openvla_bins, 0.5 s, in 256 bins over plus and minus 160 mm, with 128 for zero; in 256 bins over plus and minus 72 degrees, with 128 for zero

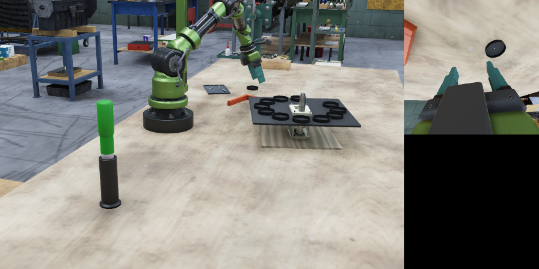R 240 -243 2022, 35 85 39, -25 -32 91, 68. Camera 504, 1 -94 -33

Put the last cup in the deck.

120 126 180 130 111 117 184
